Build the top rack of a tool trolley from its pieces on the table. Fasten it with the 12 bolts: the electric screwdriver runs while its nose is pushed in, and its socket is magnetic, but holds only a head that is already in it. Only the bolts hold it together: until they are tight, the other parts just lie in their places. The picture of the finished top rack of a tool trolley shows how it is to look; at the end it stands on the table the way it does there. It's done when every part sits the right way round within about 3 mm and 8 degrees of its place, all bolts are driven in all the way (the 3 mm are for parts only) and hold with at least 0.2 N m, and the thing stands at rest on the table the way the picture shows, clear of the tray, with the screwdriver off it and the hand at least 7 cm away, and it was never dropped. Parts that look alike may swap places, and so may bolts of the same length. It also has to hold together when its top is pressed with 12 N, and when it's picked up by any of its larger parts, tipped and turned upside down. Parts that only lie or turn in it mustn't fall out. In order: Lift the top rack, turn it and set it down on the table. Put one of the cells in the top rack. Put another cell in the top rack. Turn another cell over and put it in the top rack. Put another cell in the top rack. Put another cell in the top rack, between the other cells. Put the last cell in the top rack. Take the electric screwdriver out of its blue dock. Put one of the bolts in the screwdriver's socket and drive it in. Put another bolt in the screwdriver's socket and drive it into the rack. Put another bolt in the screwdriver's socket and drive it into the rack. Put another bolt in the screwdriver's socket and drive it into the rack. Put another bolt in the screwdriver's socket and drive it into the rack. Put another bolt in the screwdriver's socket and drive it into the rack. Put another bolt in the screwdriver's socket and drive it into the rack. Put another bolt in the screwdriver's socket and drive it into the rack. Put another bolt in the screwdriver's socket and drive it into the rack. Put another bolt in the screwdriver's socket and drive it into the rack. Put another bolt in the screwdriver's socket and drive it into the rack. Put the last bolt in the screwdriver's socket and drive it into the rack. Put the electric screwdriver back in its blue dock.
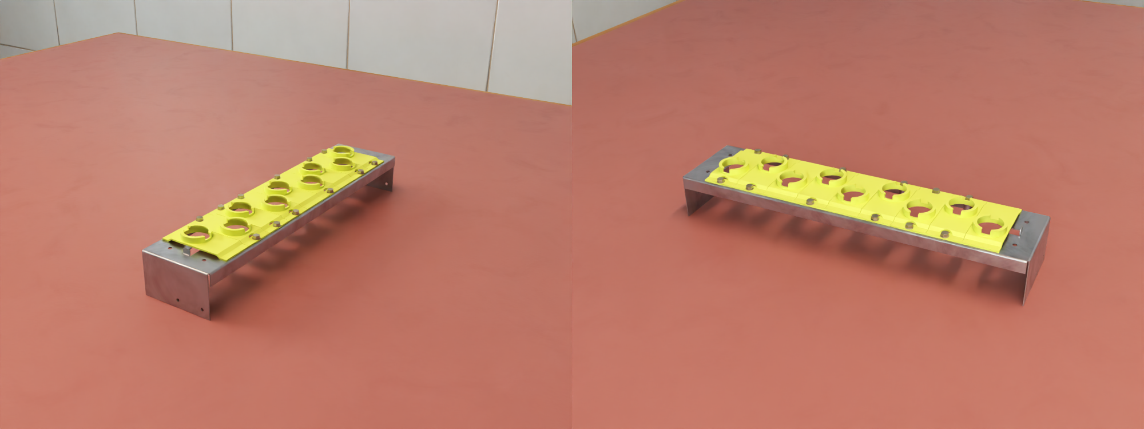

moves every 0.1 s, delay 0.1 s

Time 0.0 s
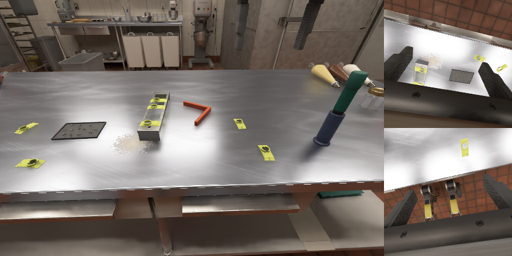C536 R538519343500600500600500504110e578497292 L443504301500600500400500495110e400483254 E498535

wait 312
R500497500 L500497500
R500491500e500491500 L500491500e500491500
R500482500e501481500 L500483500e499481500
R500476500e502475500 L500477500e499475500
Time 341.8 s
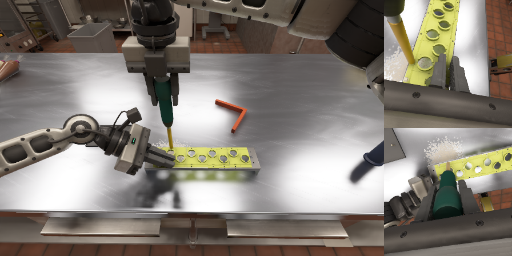C545 R485555327500600501600500499034e553510304 L487593313582557500499501400008e385559268 E500545

hold
hold
hold
R500505500
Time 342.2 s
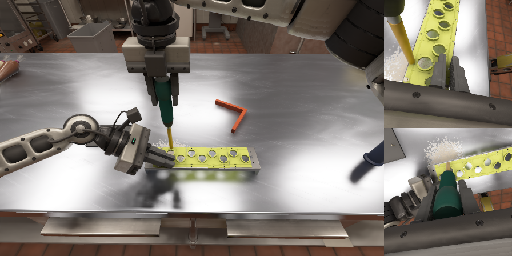C545 R485556327500600501600500499034e553510304 L487593313582557500499501400008e385559268 E500545

hold
hold
hold
hold
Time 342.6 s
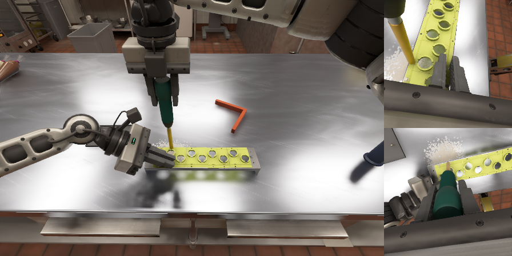C545 R485556327500600501600500499034e553510304 L487593313582557500499501400008e385559268 E500545

hold
R500505501
hold
hold
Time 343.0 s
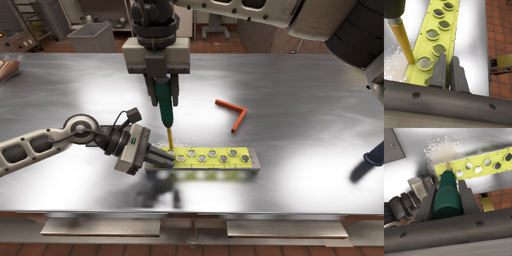C545 R485556327500600501600500499034e553510304 L487593313582557500499501400008e385559268 E500545

hold
hold
R500505500
hold
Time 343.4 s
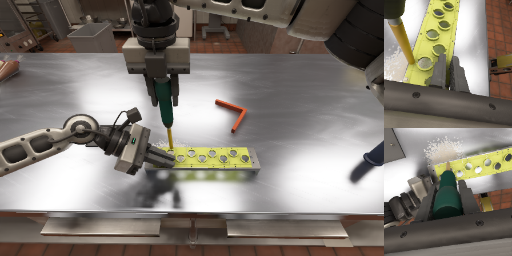C545 R485556327500600501600500499034e553510304 L487593313582557500499501400008e385559268 E500545

hold
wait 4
Re500518504
hold
hold
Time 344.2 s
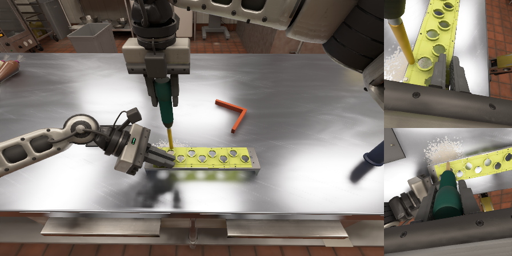C545 R485556327500600501600500499034e552513305 L487593313582557500499501400008e385559268 E500545

hold
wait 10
R500504501
R500502501 L500505500
R500500500
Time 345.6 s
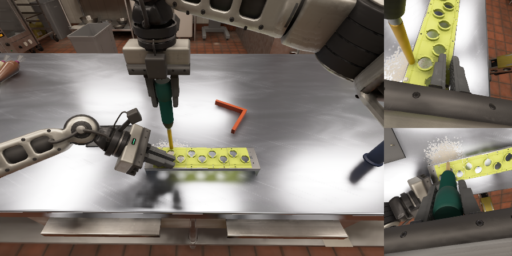C546 R484557327500600501600500499034e551515305 L486594313582557500499501400008e384560268 E500545

R500497500 L499506500
R500492501
R503486502
R509480504 L499504499
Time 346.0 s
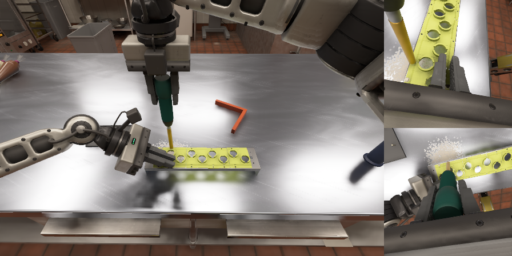C545 R485554328500600501600500499034e552514305 L487593313583556500499501400008e386559268 E500545

R516480508e511487497 L497500500499501502500
R525479512e518481495 L493494501501502503500
R532477515e523479493 L488489505504504505500
R537475517e524479491 L482490510508509508500
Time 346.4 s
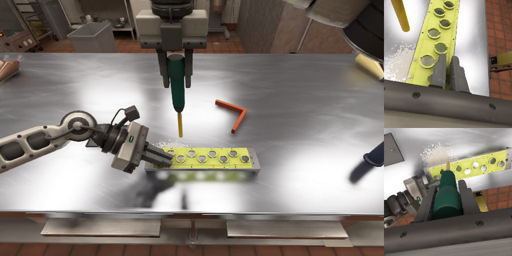C546 R493545331500600501600500499034e556508303 L484592314581559499497502400008e384558268 E500545

R538476518 L474495518512515512500
R534478516e518486492 L467501524517520516500
R527482513e513485492 L463505529520523519500
R519487509 L461508530520525521500
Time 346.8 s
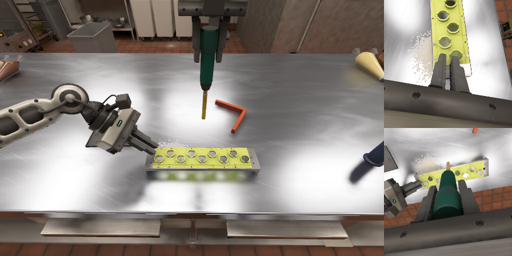C546 R508535338500600501600500499034e565501299 L471591323566575495470520407008e384554272 E500545

R511493506 L460509531518526521500
R505497502 L460509531516528521500
L460509531513530521500
L460508531511531521500
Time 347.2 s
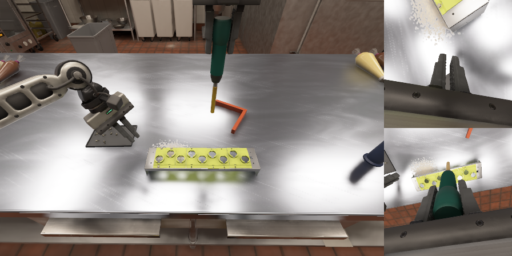C546 R512533340500600501600500499034e568498298 L451595338534594495424524440008e390548282 E500545

L462509529509530520500
L466510527507527518500
L473511523506522515500
L481512515504515511500
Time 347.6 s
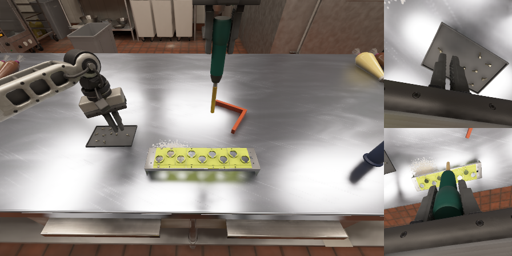C546 R512533340500600501600500499034e568498298 L438598349508600497404508474008e395545288 E500545

L489512509503509507500
L495510505
L499507501
L500504500500500500500
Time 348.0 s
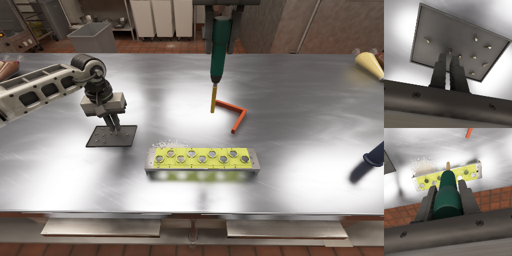C546 R512533340500600501600500499034e568499298 L433603353500600500401500486008e398545290 E500545

hold
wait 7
L500501499
L500503499
L499504500
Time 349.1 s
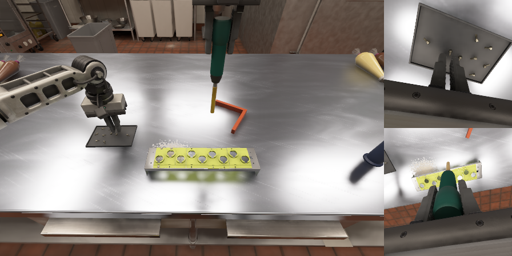C546 R512533340500600501600500499034e568499298 L433604352500600500401500486008e398546290 E500545

L499505500
L500505500
L501504500
L500503500
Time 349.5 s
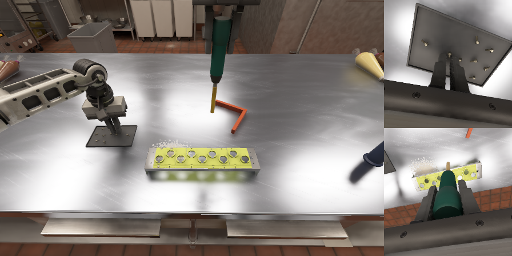C546 R512533340500600501600500499034e568499298 L433606352500600500401500486008e398547290 E500545

L500502500
hold
hold
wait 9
L500501500500500500497
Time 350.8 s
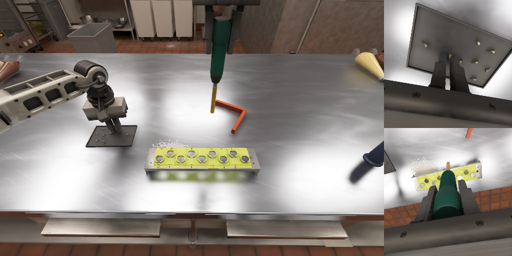C546 R512533340500600501600500499034e568499298 L433606353500600500401500486008e398547290 E500545

hold
L500501500500500500497
hold
hold
L500501500500500500507
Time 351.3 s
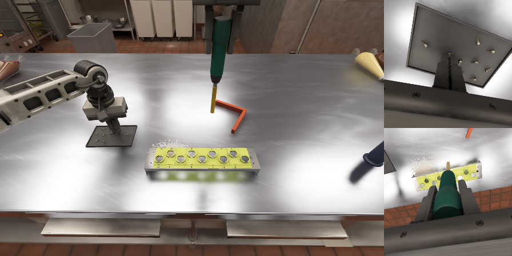C546 R512533340500600501600500499034e568499298 L433606353500600500401500486002e398547290 E500545

L500500500
L500496500
L502491500500499499500
L507486499499496496500
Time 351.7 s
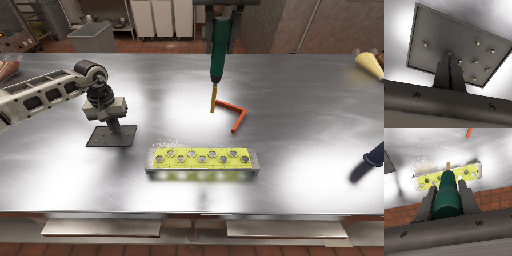C546 R512533340500600501600500499034e568499298 L433606352500600500401500486002e398547290 E500545

L514484497497492492500
L522484495495487487500
L531486494493482482500
L538490492491478477500
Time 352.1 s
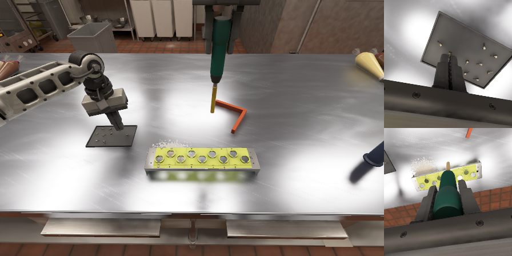C546 R512533340500600501600500499034e568499298 L441598351516599496406514470002e398546290 E500545

R500498500 L542491492491476475500
R500496500 L542490492490476474500
R499494500 L542489492488477474500
R499491500e497492496 L541490493486478475500
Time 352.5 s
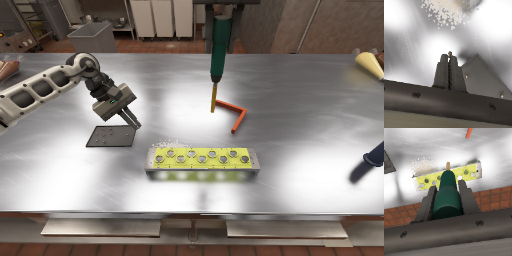C546 R512532341500600501600500499034e567498298 L459594347553584494433538436002e397553286 E500545

R500488500 L541490493483481475500
R500486500e496490495 L541488492480484474500
R498488500 L540488492478486474500
R496492500 L539488492477487475500
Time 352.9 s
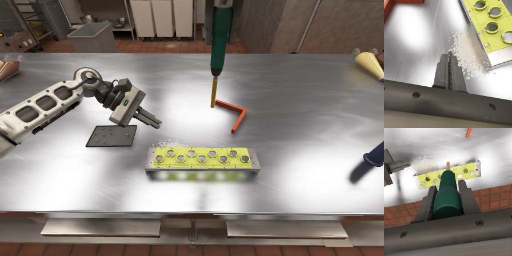C546 R512528341500600501600500499034e566494297 L476590344580560493465536413002e398560284 E500545

R493497500 L537488493477488476500
R491502500 L533489494480489478500
R489506500 L526492496484491482500
R487508500 L517495497489494488500
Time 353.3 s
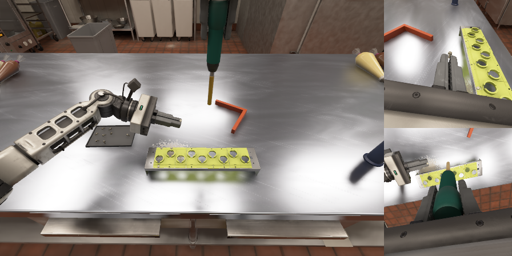C546 R509527341500600501600500499034e562494297 L493584341597522496494508401002e405573280 E500545

R487508500 L510497498494497493500
R487508500 L504498499498499497500
R487508500 L501500500499499499500
R487509500
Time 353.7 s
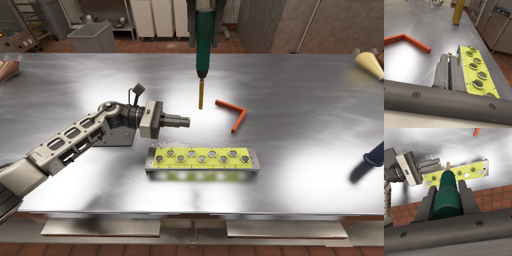C546 R503531341500600501600500499034e558496298 L497583340599512499499500400002e406575278 E500545

R487508500 L500500500
R489507500e491500500
R491505500
R494502500
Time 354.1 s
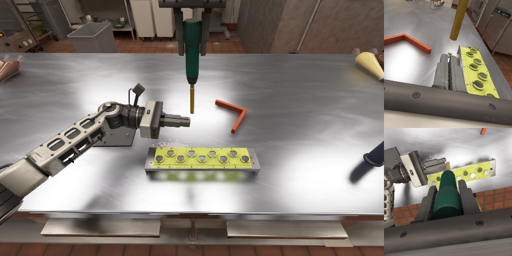C546 R498535341500600501600500499034e554497299 L497583340599512499500500400002e406575278 E500545

R496501500
hold
hold
hold
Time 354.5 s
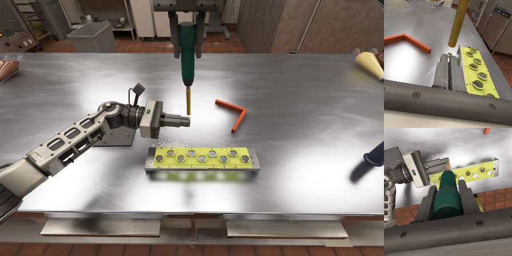C545 R497535341500600501600500499034e554496299 L498582340599513500500500400002e407575278 E500545

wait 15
R501501500
R501504499
R501505499
R501504499
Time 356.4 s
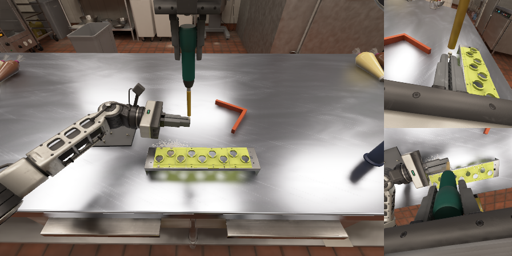C545 R498537341500600501600500499034e555497299 L498582340599513499500500400002e407575278 E500545

R501503500
R501504500
R500504500
R500503500
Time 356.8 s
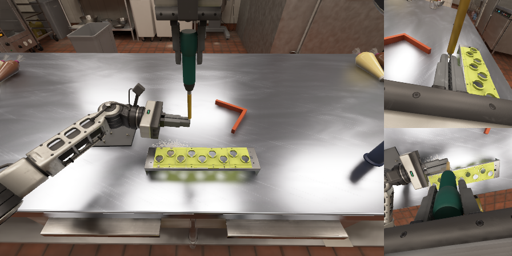C545 R498538341500600501600500499034e556498299 L498583340599513499500500400002e407575278 E500545

R500505500
R500506500
R501506500 L500497500501500499507
R500505500
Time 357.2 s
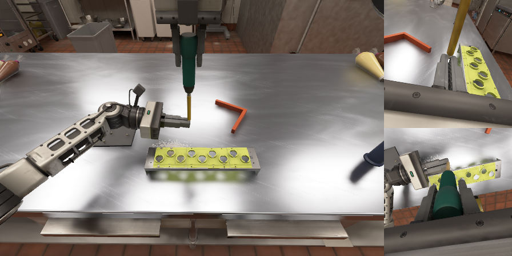C545 R498540341499600501600501499034e556498300 L498583340599513500500500400002e407575278 E500545

R500505500
hold
hold
R501503500
R501501500 L500497500
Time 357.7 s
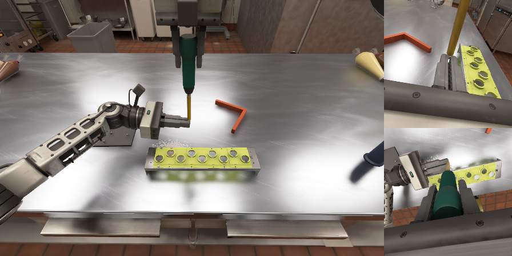C545 R498540341499600501600501499034e556499300 L498583340599513500500500400002e407575278 E500545

R501499500
R500499500
hold
hold
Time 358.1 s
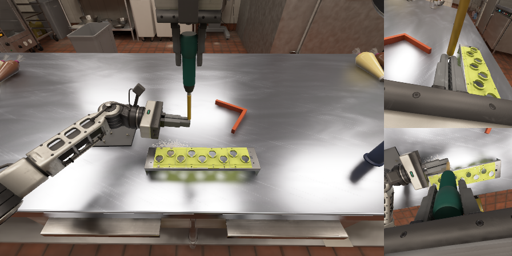C545 R498539341499600501600501499034e556498300 L498582340599513500500500400002e407575278 E500545

hold
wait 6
R501500500
R501498500
R500496500
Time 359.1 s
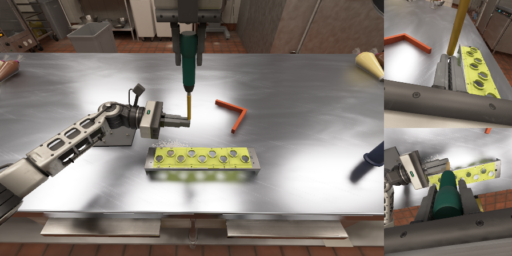C545 R498539341499600501600501499034e556498300 L498582340599513500500500400002e407575278 E500545

R500493500
R500492500
R500492499
R500494499
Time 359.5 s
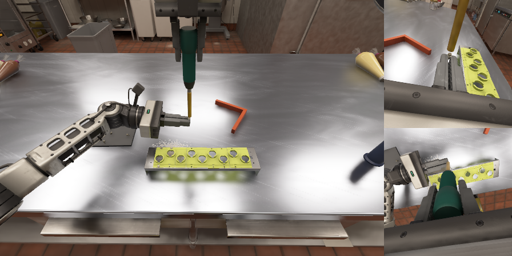C545 R498536341500600501600500499034e555497299 L498582340599512500500500400002e407575278 E500545

hold
hold
hold
hold
Re500507503
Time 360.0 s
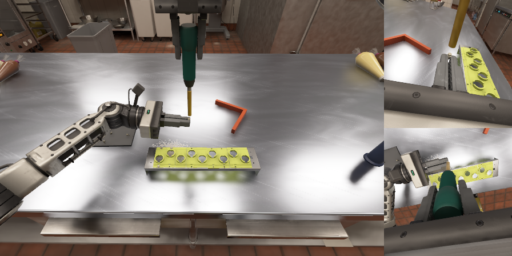C545 R498536341500600501600500499034e555497299 L498582340599512500500500400002e407575278 E500545

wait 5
R500499500
hold
hold
hold
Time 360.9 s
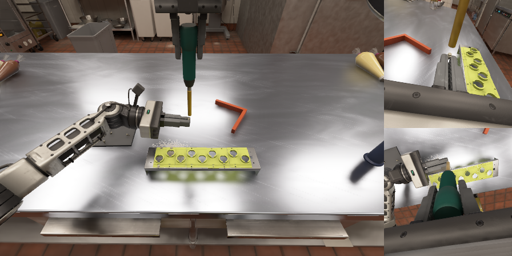C545 R498535341500600501600500499034e555498300 L498582340599512500500500400002e407575278 E500545

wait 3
R499501500
R499504500
R499505500
R499504500
R500503500
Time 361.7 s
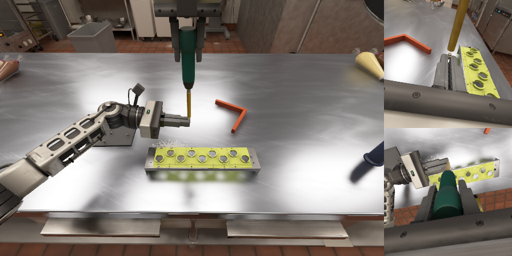C545 R497537341500600501600500499034e555499300 L498582340599512500500500400002e407575278 E500545

R500503500
R500503500
R500504500
R500504500
